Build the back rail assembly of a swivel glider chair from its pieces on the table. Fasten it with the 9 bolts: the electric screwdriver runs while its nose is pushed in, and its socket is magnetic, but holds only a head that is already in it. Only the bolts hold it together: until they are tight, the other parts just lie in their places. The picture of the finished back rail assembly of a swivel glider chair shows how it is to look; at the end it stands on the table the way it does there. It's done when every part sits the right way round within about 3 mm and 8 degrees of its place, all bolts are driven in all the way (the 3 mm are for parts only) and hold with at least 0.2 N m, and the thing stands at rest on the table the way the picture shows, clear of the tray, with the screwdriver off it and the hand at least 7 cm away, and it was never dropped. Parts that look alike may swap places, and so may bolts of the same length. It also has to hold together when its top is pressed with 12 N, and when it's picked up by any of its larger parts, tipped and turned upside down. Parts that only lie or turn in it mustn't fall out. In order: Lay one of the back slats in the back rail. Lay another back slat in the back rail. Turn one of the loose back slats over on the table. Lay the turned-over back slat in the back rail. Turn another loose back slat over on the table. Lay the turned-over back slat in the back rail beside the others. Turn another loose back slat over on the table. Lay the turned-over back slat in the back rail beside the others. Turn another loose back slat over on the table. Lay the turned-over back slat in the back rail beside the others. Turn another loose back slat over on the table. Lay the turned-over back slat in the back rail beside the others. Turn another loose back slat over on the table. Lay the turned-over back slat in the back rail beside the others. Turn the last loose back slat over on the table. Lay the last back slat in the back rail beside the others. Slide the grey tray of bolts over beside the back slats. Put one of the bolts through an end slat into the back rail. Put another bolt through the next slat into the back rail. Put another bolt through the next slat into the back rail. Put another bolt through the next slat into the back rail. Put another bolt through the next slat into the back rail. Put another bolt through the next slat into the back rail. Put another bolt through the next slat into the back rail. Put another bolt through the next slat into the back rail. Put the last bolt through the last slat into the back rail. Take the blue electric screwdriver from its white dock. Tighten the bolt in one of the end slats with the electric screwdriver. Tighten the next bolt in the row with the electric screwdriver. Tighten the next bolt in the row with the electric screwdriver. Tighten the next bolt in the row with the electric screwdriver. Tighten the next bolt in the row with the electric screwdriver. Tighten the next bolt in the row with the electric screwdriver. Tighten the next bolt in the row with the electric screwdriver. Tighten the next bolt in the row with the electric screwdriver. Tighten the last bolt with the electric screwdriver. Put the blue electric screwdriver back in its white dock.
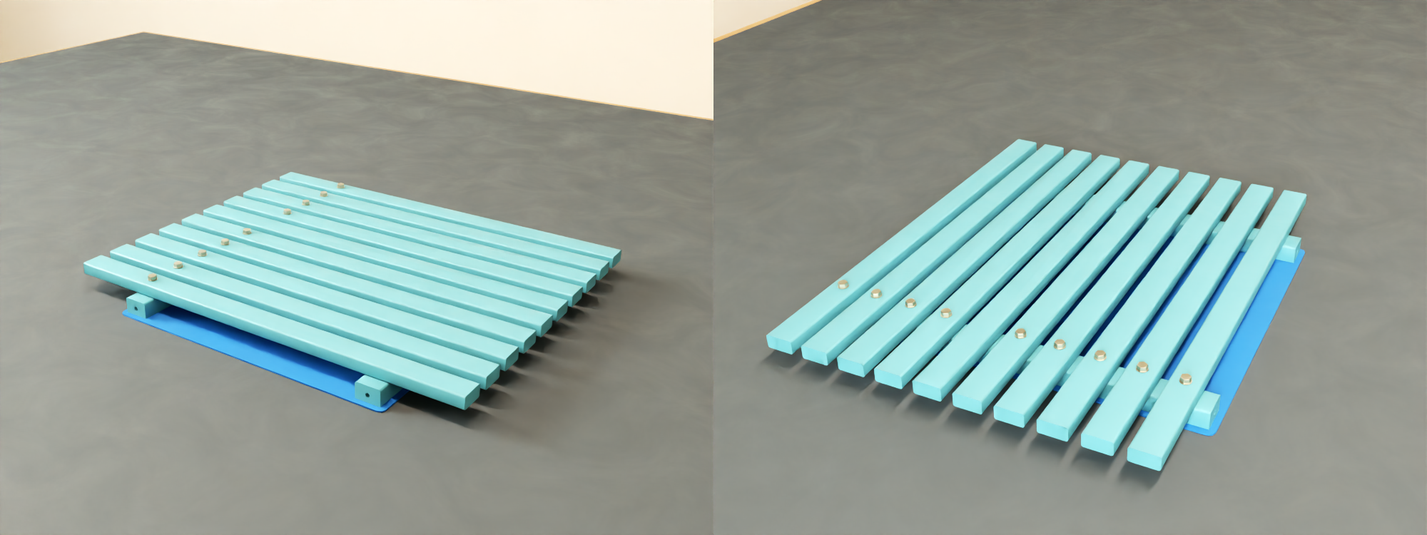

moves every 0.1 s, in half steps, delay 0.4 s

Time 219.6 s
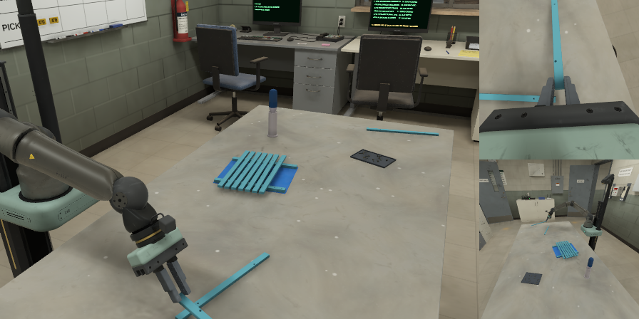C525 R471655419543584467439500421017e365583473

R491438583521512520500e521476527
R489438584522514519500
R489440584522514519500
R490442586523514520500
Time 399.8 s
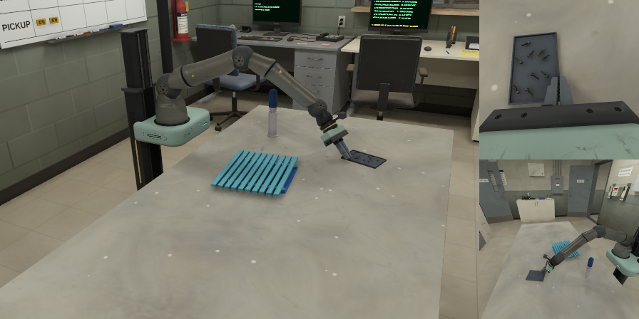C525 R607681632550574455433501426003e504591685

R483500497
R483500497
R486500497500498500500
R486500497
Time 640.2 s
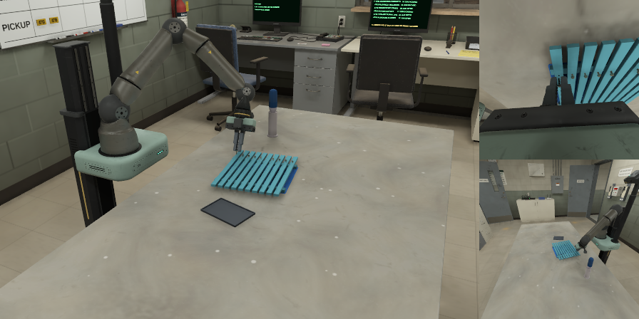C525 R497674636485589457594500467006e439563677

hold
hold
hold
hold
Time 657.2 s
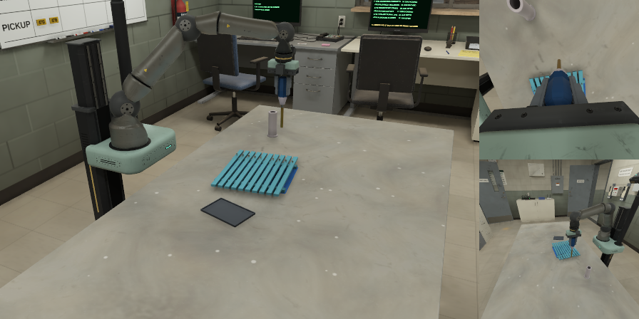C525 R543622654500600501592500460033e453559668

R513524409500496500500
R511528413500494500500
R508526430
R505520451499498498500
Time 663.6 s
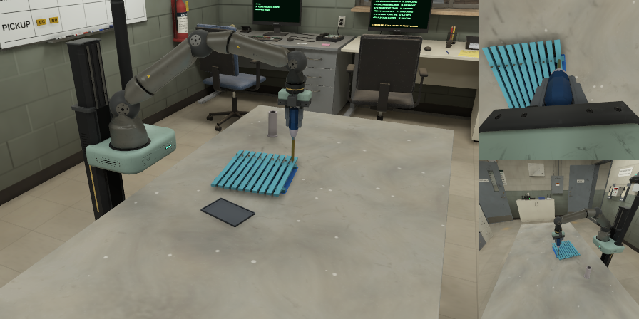C525 R549641617501600501594500467033e465570649

R500512500
hold
R500506500
R500500500
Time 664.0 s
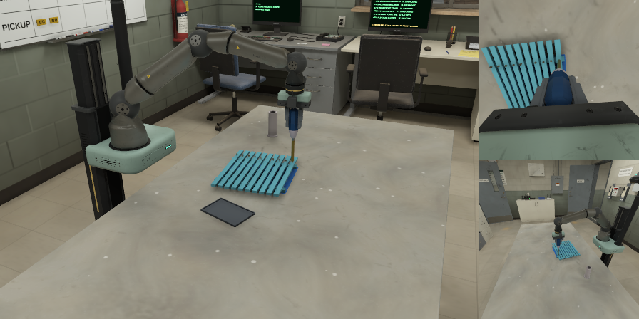C525 R549642617501600501594499467033e465570649

R500498500
hold
hold
hold
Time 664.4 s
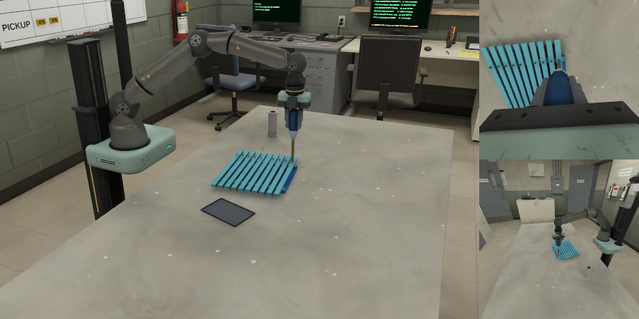C525 R549642617501600501594499467033e465570649

hold
hold
hold
hold
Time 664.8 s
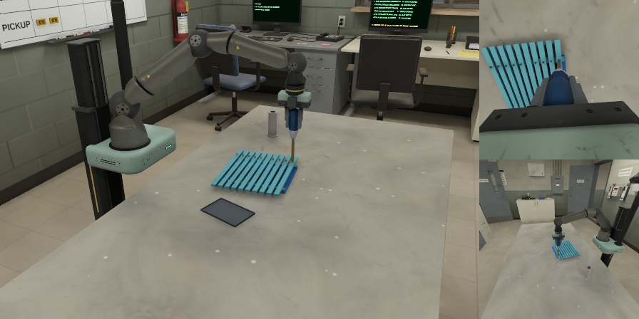C525 R549642617501600501594499467033e465570649

hold
hold
hold
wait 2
R502500499
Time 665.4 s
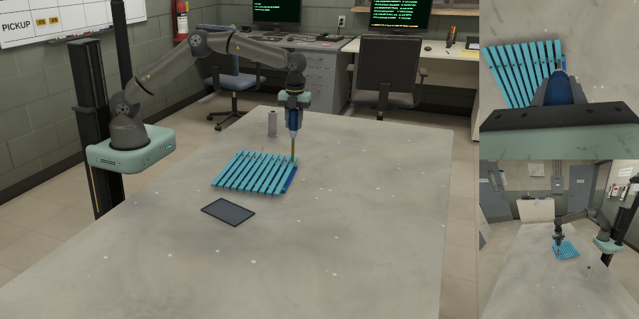C525 R549642617501600501594499467033e465570649

R503498498
hold
hold
R498498501
R497498502
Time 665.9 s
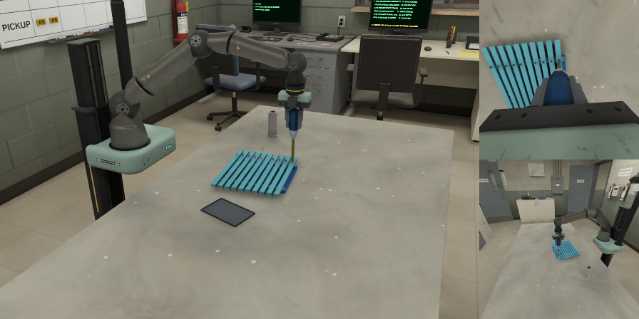C525 R549642617500600501594500467033e466571649

R494498502
R492498503
R494498502499500503500
R498498501
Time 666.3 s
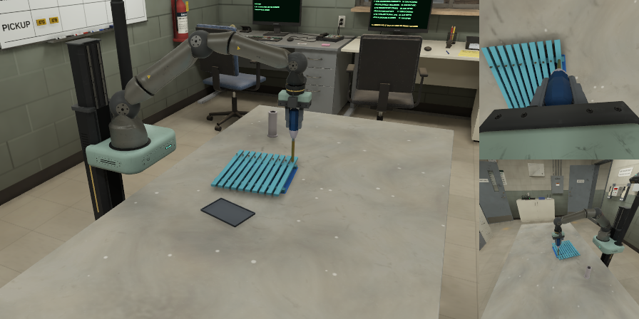C525 R549642617500600501594500467033e466571649

R502498499
R502498499
hold
hold
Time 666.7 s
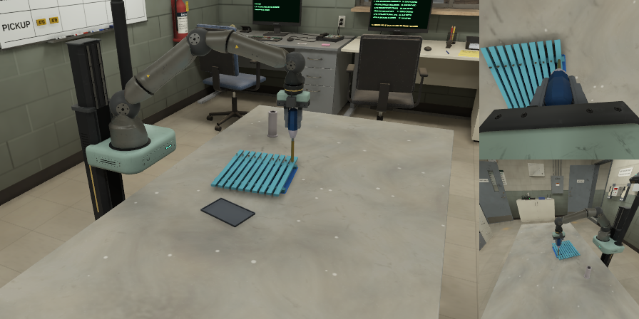C525 R549642617502600500594498467033e464569650

hold
hold
hold
hold
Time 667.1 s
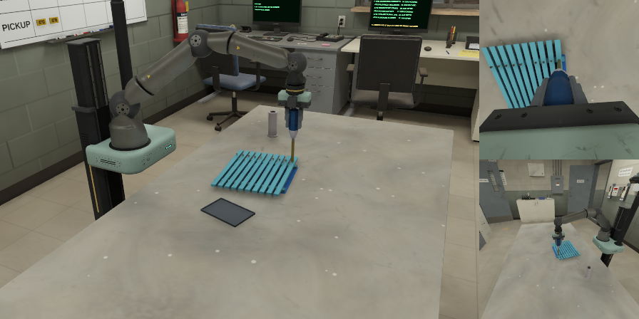C525 R549642617500600500594500466033e465570649

hold
hold
hold
hold
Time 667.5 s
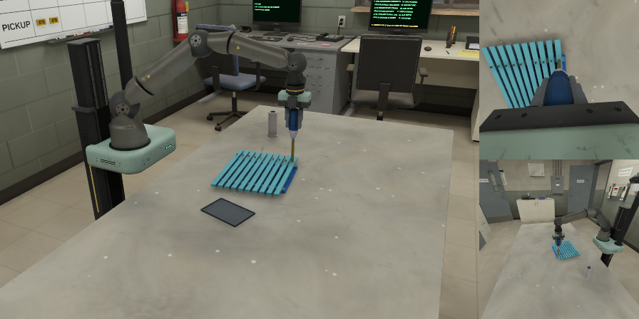C525 R549642617500600500594500467033e465570649

hold
hold
hold
hold
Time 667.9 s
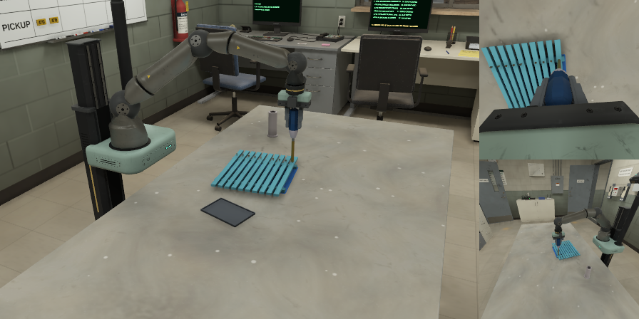C525 R549642617500600500594500467033e465570649

R496500501
R494500502
R494500502
hold
R499502498
R502502499
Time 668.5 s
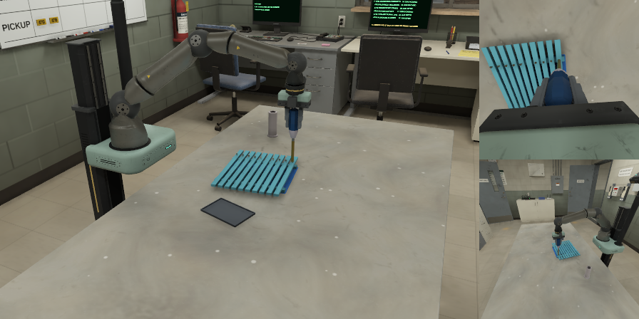C525 R549642617501600500594499467033e465570649

R505500497
R506500498
hold
hold
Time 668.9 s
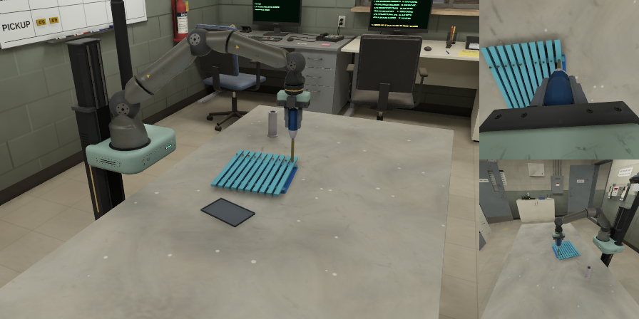C525 R549642617501600500594499467033e465570650

R497500499
R494500502
R496500501500500500500
hold
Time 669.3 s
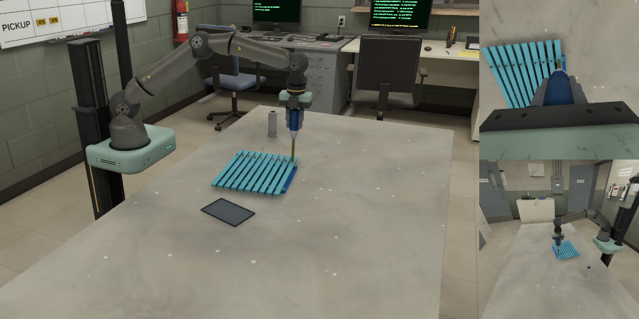C525 R550642617499600501594501467033e466572649

hold
hold
hold
hold
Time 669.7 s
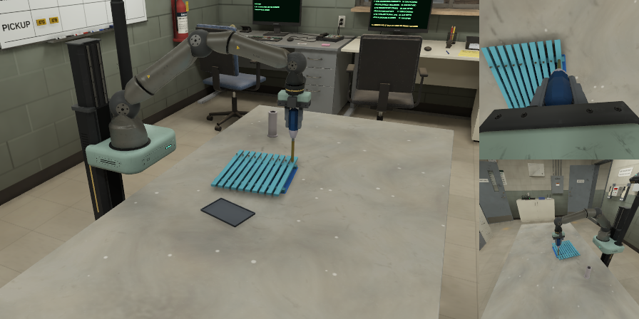C525 R549642617501600500594499467033e465570649

hold
hold
hold
hold
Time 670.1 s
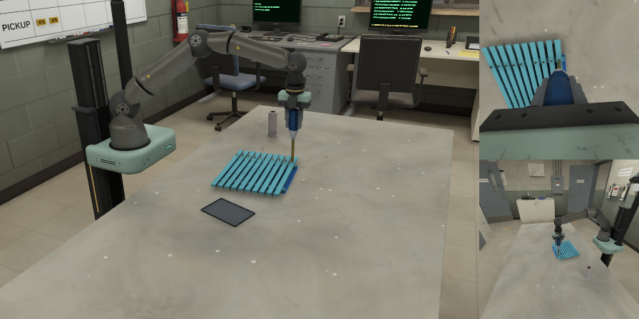C525 R549642617501600501594500467033e465570649

hold
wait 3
R500504500
R500508500
R498510501
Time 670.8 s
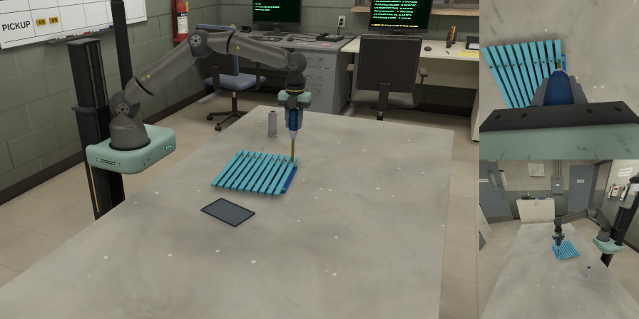C525 R549642617501600501594500467033e465570649

R497510499
hold
R500510500
hold
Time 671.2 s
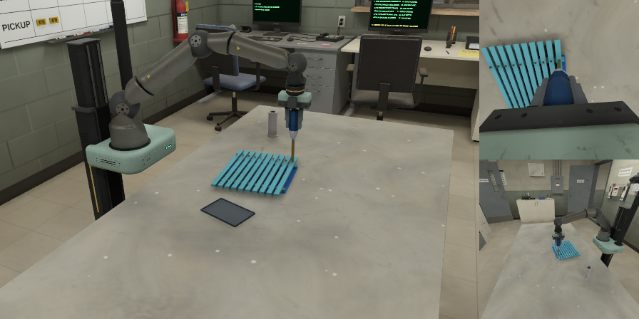C525 R549642617501600501594500467033e466571649

R498510501
hold
R500510500
hold
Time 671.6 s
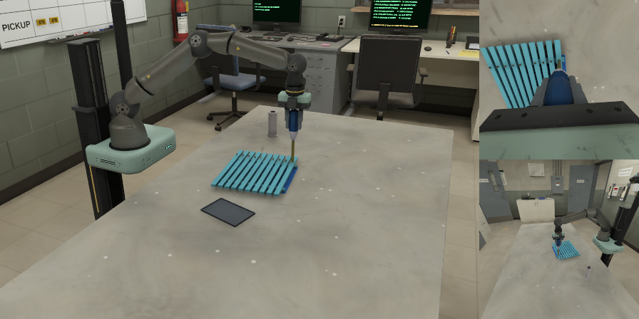C525 R549643617501600501594500467033e466571649

R497510499
R497510499
hold
R500512500
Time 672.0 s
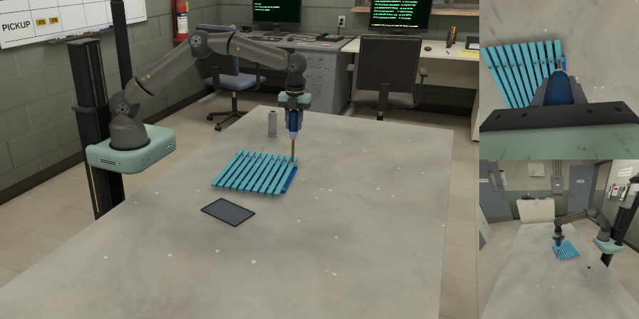C525 R549643617501600501594500467033e466571649

hold
hold
hold
hold
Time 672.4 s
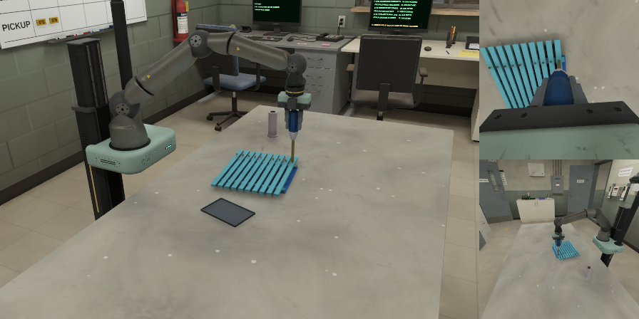C525 R549643617501600501594499467033e466571649

R498512501
hold
hold
hold
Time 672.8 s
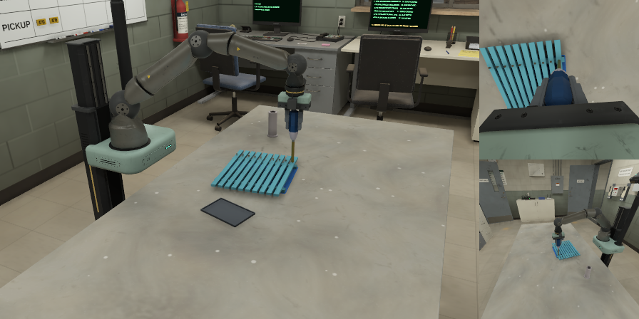C525 R549643617501600501594500467033e466571649

hold
R499512498
hold
hold
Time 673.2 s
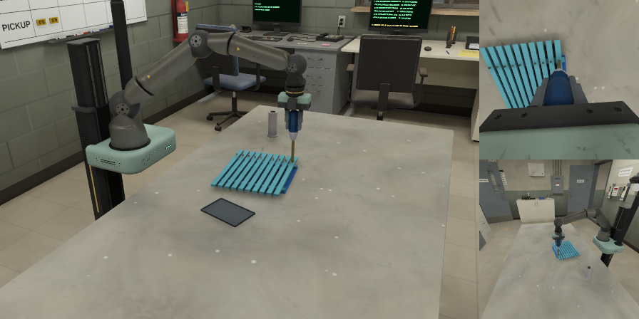C525 R549643617501600501594499467033e466571649

hold
Re494494477
hold
hold
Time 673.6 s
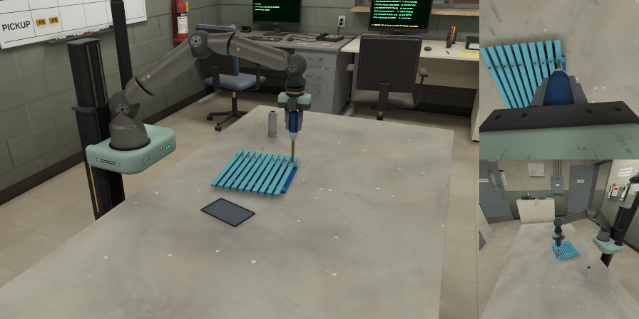C525 R549643617501600501594500467033e466571649

R498512501
hold
R500514500
hold
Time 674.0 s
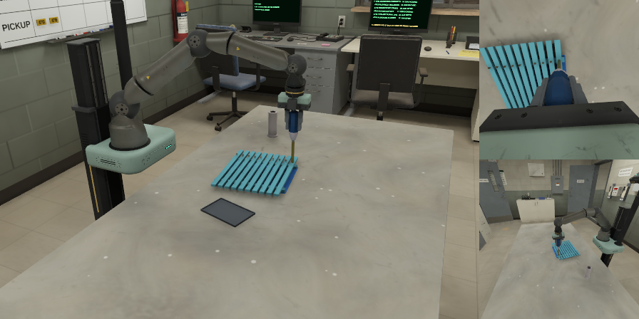C525 R549644617501600501594500467033e465570646

hold
hold
R497514499
hold
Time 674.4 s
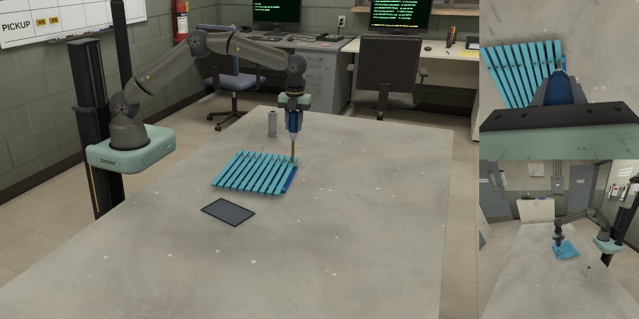C525 R549644617501600501594500467033e465570646

hold
hold
hold
R500514500
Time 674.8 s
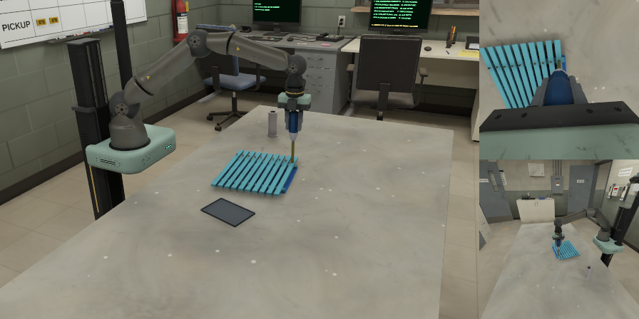C525 R549644617501600501594499467033e465570646

hold
hold
R497516499
hold
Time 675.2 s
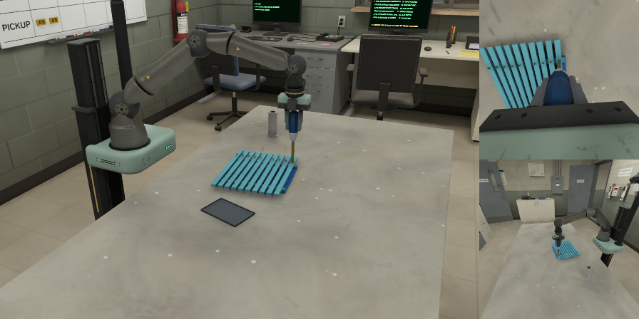C525 R549644617501600501594499467033e465570646

R500514500
R500514500
hold
hold
